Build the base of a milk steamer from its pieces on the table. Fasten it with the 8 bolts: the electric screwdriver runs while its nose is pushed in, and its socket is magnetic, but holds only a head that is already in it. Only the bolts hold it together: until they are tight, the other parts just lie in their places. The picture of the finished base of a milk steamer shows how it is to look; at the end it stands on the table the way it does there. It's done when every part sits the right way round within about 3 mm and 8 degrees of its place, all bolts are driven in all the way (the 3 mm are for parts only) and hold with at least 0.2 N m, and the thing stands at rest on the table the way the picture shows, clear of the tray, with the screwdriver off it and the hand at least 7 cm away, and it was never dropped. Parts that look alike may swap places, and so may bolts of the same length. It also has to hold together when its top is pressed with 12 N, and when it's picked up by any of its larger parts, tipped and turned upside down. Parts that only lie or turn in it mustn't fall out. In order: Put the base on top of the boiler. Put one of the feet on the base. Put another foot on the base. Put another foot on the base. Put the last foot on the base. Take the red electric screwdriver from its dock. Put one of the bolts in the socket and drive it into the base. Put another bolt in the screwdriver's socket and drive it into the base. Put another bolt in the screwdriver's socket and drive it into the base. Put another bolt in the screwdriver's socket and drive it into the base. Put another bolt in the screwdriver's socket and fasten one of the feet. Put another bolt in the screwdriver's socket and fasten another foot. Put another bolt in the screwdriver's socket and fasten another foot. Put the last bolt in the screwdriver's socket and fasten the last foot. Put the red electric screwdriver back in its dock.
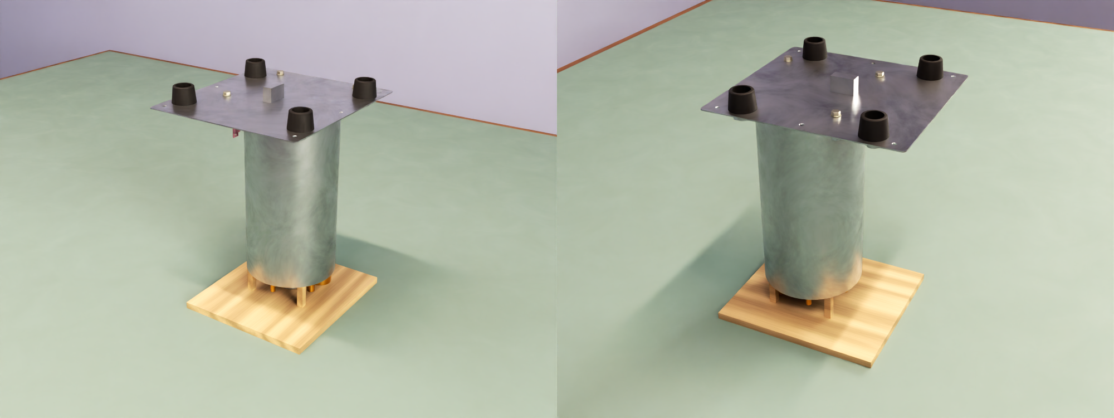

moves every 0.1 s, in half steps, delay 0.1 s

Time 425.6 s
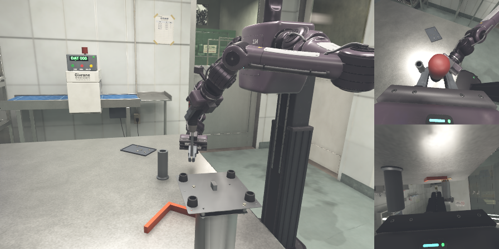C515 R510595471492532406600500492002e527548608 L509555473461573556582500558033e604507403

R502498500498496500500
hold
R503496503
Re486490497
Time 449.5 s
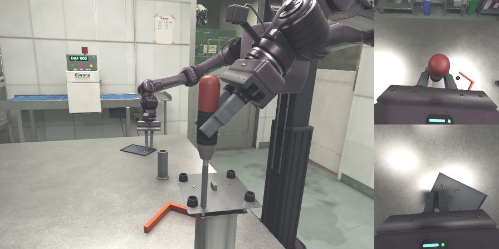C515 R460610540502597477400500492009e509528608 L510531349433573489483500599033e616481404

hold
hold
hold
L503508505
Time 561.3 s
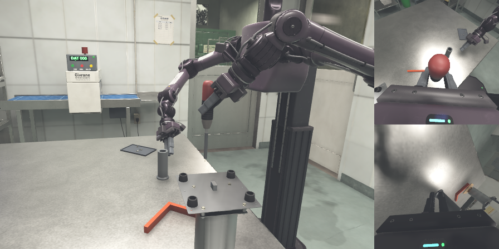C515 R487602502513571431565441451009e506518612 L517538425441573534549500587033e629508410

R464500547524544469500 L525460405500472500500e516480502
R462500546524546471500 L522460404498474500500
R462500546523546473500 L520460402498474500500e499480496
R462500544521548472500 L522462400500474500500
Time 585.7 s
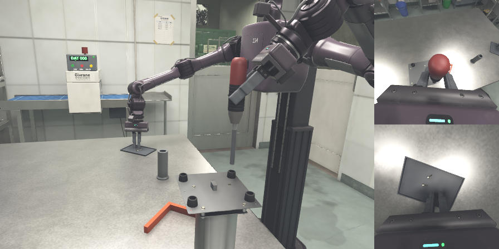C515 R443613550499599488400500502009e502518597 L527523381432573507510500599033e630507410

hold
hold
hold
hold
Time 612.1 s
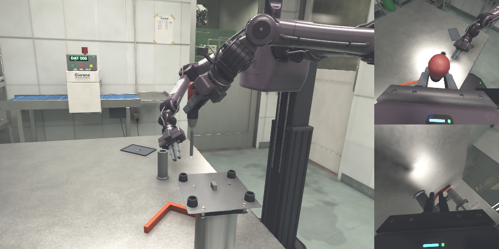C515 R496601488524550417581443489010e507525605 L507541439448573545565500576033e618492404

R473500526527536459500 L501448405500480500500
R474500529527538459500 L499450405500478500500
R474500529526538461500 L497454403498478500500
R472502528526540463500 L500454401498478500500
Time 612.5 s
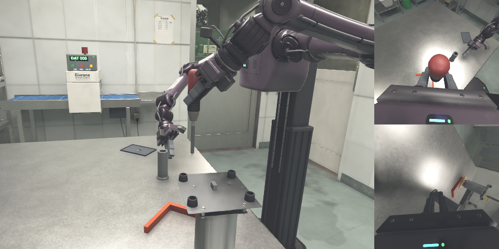C515 R490602493520561423552427456010e507524607 L507531418442573536552500585033e620494404

R470502530525542465500 L500454401500478502500
R471500532525544465500 L501458403500478502500
R471500532523546466500 L501462403498480500500
R472500530522546468500 L500472401498478500500
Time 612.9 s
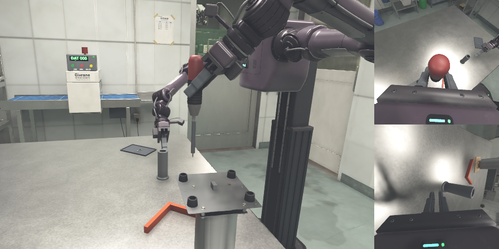C515 R482602500514571431508430429010e508523609 L506522393437573525536500593033e618490404

R472500528520546468500 L498486399500478500500
R471498528520548470500 L501498395500478500500
R472500528519550472500 L502502393498478500500
R472498528519552472500 L501504403498480501500e463468499
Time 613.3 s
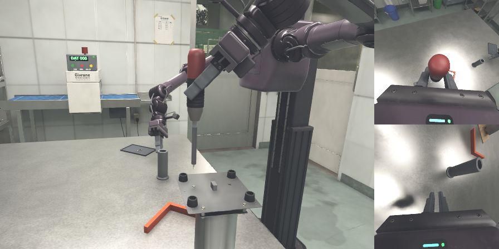C515 R475602506508579439465445424010e508523609 L506520370434573515521499598033e614481403

R474498529519552474500 L500506418498484501500
R474500529516552475500 L501508445498488500500
R474500531516554475500 L501504469498492500500
R474498531516554477500e493496488 L502502490
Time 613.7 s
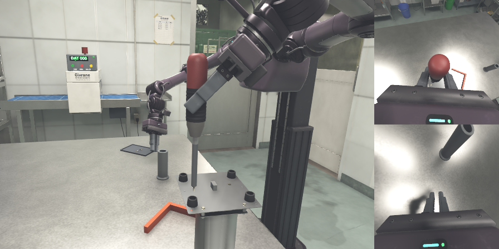C515 R469603512502586448428465440010e508524609 L505523353433574507510500599033e607476403

R472498530514554479500 L502500500
R472500530513556481500
R474500529513558482500
R474500531512558484500
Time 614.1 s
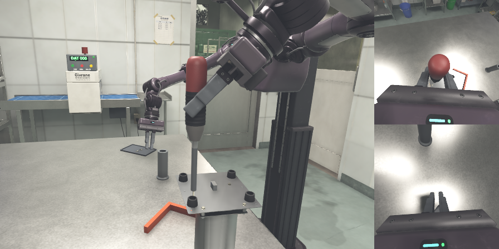C515 R463603518496591458405484473010e507523607 L505524352433574506510500600033e606476403

R471500532510558486500
R472498530509558488500
R472500530509560488500
R470498530507560489500
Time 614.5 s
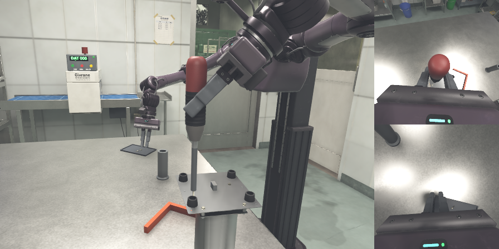C515 R456603524490594468402495517010e507524606 L505524352433574506510500600033e606476403

R472496530506560491500
R474496529506560491500
R472498530506560493500
R472498530505560497500
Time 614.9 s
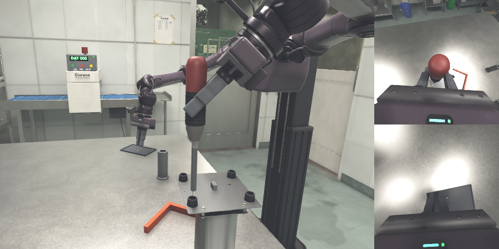C515 R450603530485597479419500559010e507525603 L505524352433574506509500600033e606476403

R472498528503558497500
R477508525503550497500e493498478
R485518519502538499500
R493528513502522500500 L503496503
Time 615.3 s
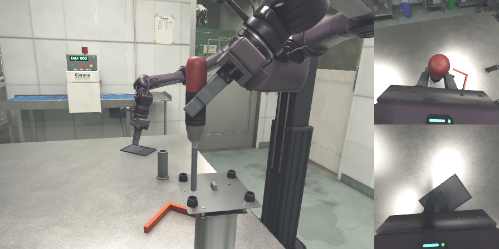C515 R444604536481598489449500586010e506526600 L505524352433574506509500600033e606476403

R501532506500510500500
R501522502
R501508502
hold
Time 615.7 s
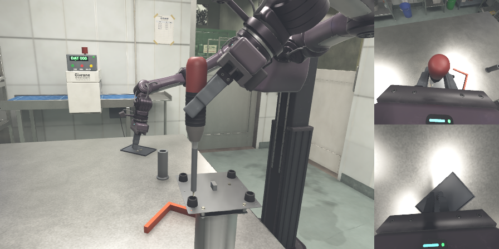C515 R443610536480598491456500590010e507527598 L505524352433574506510500600033e606476403

hold
hold
hold
hold
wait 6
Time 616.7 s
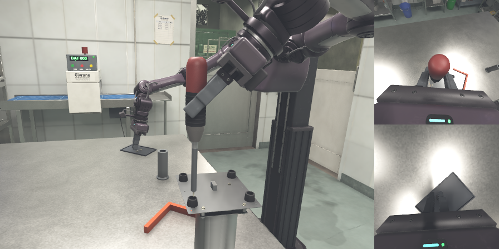C515 R443610537480598491456500590010e507528598 L505524352433574506510500600033e606476403

hold
hold
hold
hold
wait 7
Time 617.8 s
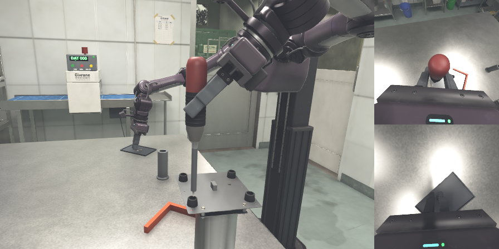C515 R443610537480598491456500590010e507528598 L505524352433574506510500600033e606476403

hold
hold
hold
hold
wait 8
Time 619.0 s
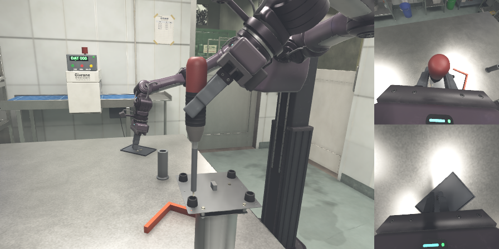C515 R443610537480598491456500590010e507528598 L505524352433574506509500600033e606476403

hold
hold
hold
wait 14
L503496505
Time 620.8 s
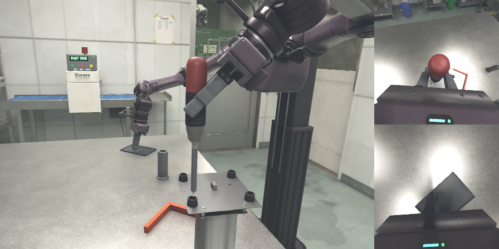C515 R443610537480598491456500590010e507528598 L505524352433574506510500600033e606476403

L502498507
L502502507
L502502507
L503504505
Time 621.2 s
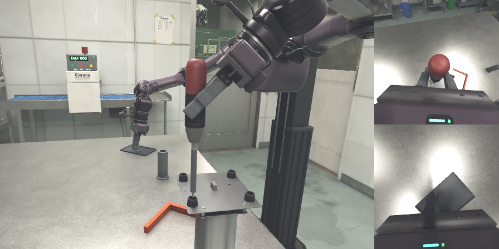C515 R443610537480598491456500590010e507528598 L505525353433574506509500600033e607476403

L503506505
L503506505
L503504505
L503502505
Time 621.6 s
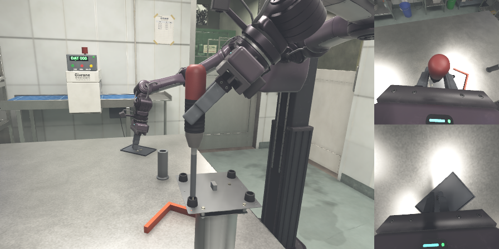C515 R443610537480598491456500590010e507528598 L505527353433574506509500600033e607477403

L503500503
L503500503
L503500505
hold
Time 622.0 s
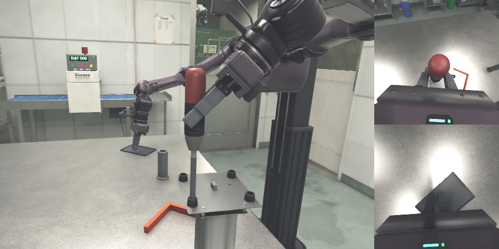C515 R443610537480598491456500590010e507528598 L505528353433574506510500600033e607477403

L505498503
hold
hold
L503498505
hold
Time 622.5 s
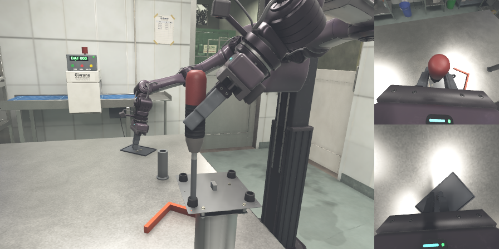C515 R443610537480598491456500590010e507528598 L505529353433574506510500600033e607478403

hold
hold
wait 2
Le497470505
hold
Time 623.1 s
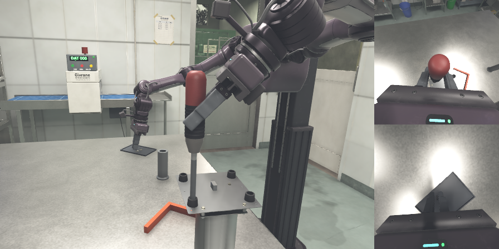C515 R443610537480598491456500590010e507528598 L505529353433574506510500600033e607478403

hold
hold
hold
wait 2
L503500505
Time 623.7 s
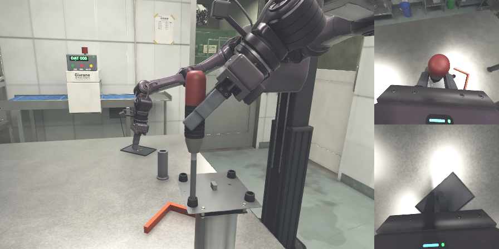C515 R443610537480598491456500590010e507528598 L505529353433574506510500600033e608475403

L503502505
R501500502 L503504503
L503508503
hold
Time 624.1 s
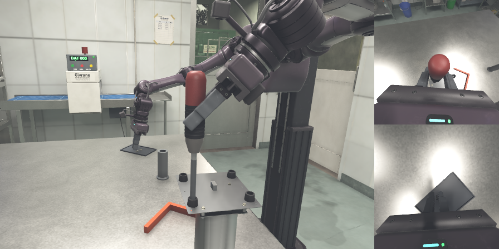C515 R443610537480598491456500590010e507528598 L505529353433574506510501600033e608475403

hold
hold
R501498502
hold
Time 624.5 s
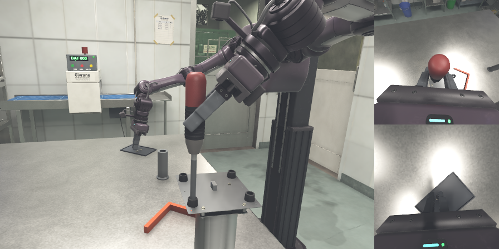C515 R443610537480598491456500590010e507528598 L505530353433574506510501600033e608475403

L503506505
hold
hold
L503504503
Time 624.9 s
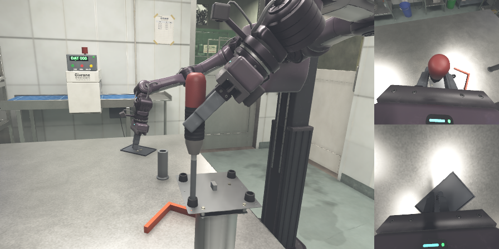C515 R443610537480598491456500590010e507528598 L505530353433574506510501600033e608475403

hold
hold
hold
hold
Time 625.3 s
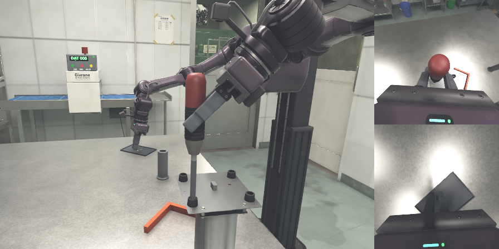C515 R443610537480598491456500590010e507528598 L505530353433574506510501600033e608475403

L503506505
hold
hold
L503504503
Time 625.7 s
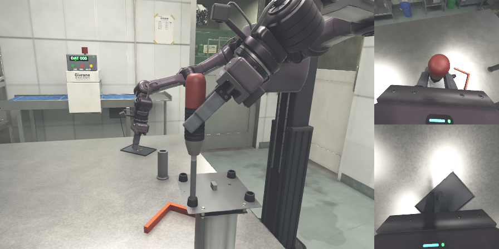C515 R443610537480598491456500590010e507528598 L505530353433574506510501600033e608475403

hold
hold
hold
hold
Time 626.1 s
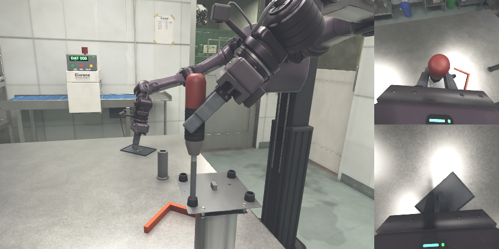C515 R443610537480598491456500590010e507528598 L505530353433574506510501600033e608475403

L503506503
hold
hold
hold
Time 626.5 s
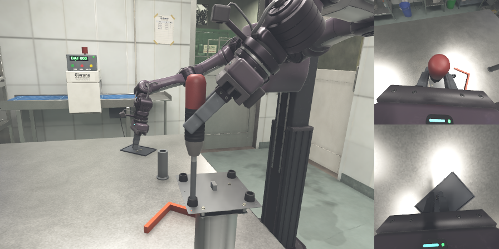C515 R443610537480598491456500590010e507528598 L505530353433574506510500600033e608475403

hold
hold
L503504505
hold
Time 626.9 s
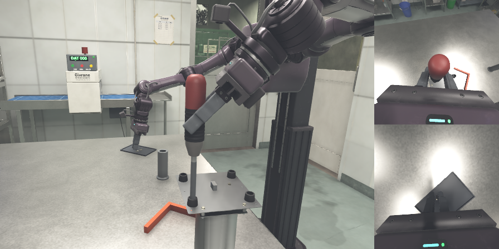C515 R443610537480598491456500590010e507528598 L505530353433574506510500600033e608475403

hold
hold
hold
hold
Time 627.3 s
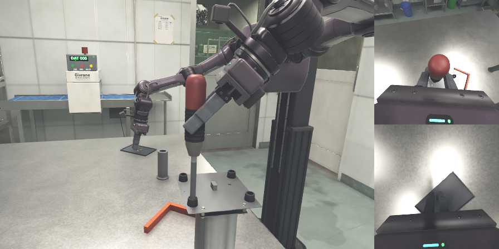C515 R443610537480598491456500590010e507528598 L505530353433574505509500600033e608476403

hold
hold
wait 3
Le497474505
hold
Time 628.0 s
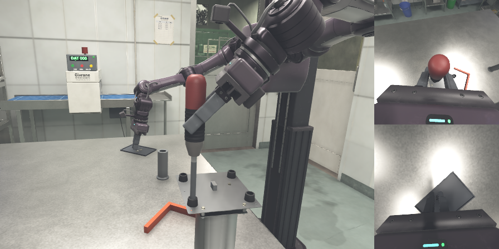C515 R443610537480598491456500590010e507528598 L505530353433574506510501600033e608475403

hold
hold
hold
hold
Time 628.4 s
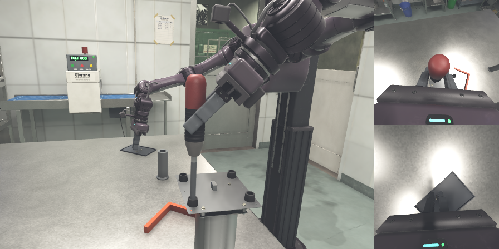C515 R443610537480598491456500590010e507528598 L505530353433574506509500600033e608472404

hold
hold
hold
hold
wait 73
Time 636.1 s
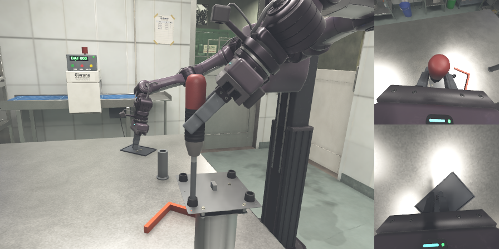C515 R443610537480598491456500590010e507528598 L505530353433574506509501600033e608472404

hold
hold
hold
hold
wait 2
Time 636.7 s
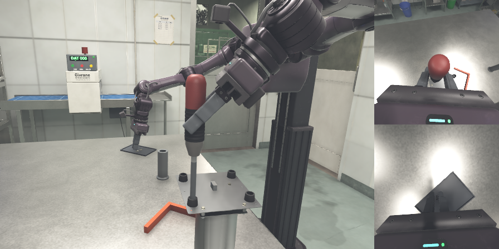C515 R443610537480598491456500590010e507528598 L505530353433574506509501600033e608472404

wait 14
R501504502 L503502505
R502508500500500502500 L503498505
R502510500 L503496505
R501510502 L503494505
R501510502 L503492505
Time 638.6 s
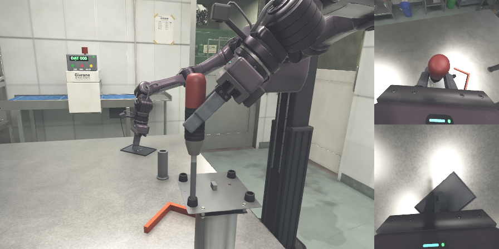C515 R443611537480597491456499590010e507528598 L505530353433574506509500600033e608472404

R503508503 L505488505
R503504503 L505482505
L505478505
L505476505
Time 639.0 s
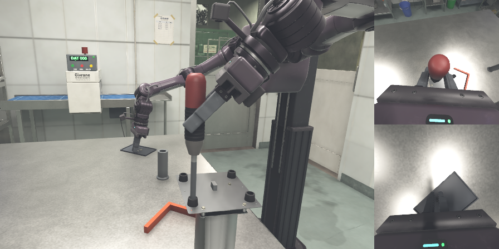C515 R443613536480597491456499590010e508529598 L505530353433574506509500600033e608472404

L503484505
L503486503
L503486503
L503484503
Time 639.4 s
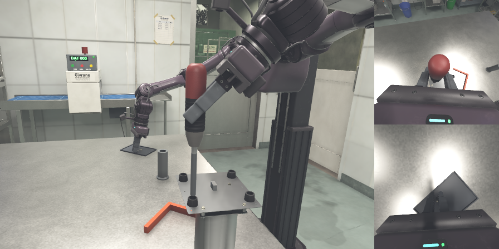C515 R443613536479597490456500590010e508529598 L505526353433574506509500600033e608470405

L503484505
L503484505
R503502503500500500490 L503484505
L503486505
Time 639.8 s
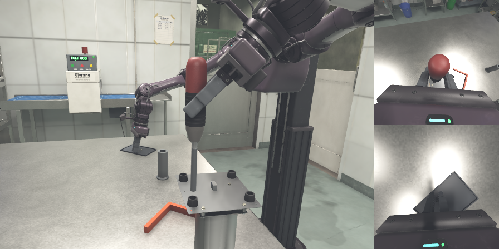C515 R443613536479597490456500590010e508529598 L505524353433574506509500600033e608469405

hold
hold
hold
L503496505
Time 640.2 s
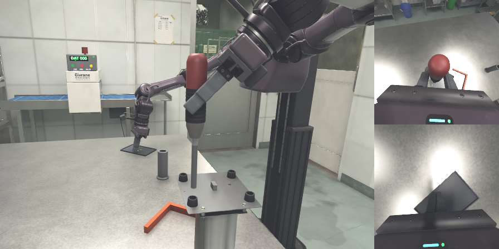C515 R444613536479597490456500590002e508529598 L505523353433574506509500600033e608469405

hold
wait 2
Re527538484
hold
hold
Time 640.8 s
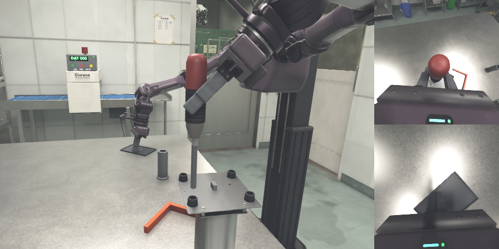C515 R443613536479597490456500590002e510532597 L505523353433574506509500600033e608468405

hold
hold
hold
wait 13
R501494504 L504494517500504502500
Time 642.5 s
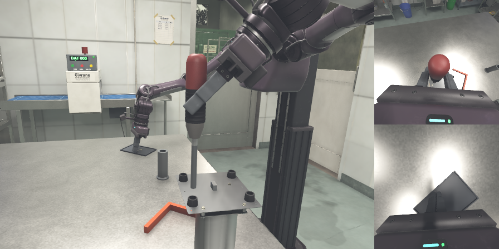C515 R444613536479597490456499590002e511534597 L505523353433574506510500600033e608468405

R501486502 L504494534500508502500
R504476499500494502500 L506490561500512500500
R512470495501484504500 L505486588500518500500
R520474486501470511500 L504484602500524500500
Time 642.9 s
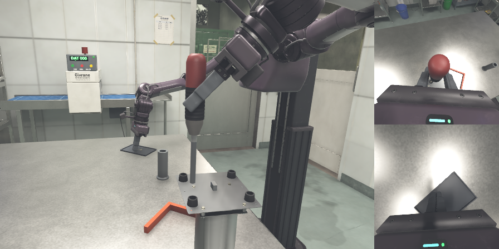C515 R444611536479597490454499589002e511534597 L505522359433574510515500599033e611470405

R528484478503458513500 L504484608500526500500
R531494473504450516500 L504490608502526500500
R532496469504446517500 L505498606502526500500e511520499
R532496469503444519500 L508514603500526500500
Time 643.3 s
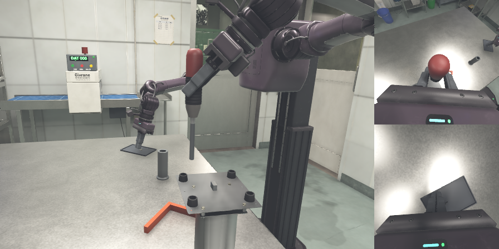C515 R448607532474596487434493575002e512534603 L505520379435574520531501595033e616476404

R534496469505444522500 L508526601500526500500
R536496470505444522500 L509532599502526500500
R536496472505444522500 L509534599502526500500
R534496471507446522500 L511536599500526500500e496536499
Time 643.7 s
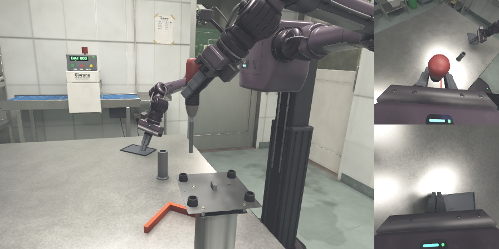C515 R456607524467591477410476536002e514533609 L505525403442573534551500586033e617485404

R534496469508446525500e497486514 L512538600500524500500e498516500
R536496470508446527500 L512538600500524502500
R537494468507448529500 L514538602500526502500e500458500
R541498467507448529500 L512536600500526500500e491418502
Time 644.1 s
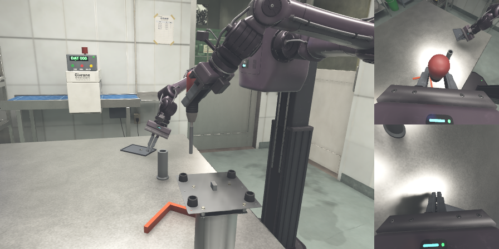C515 R463606517462586467409458495002e514530613 L506534425449573545566500575033e616491403

R539494466509448529500 L511536597500526500500
R539496468509450531500 L509538597502526500500
R537494468509452531500 L506534594502524500500
R539496468510450533500 L508538595500524500500
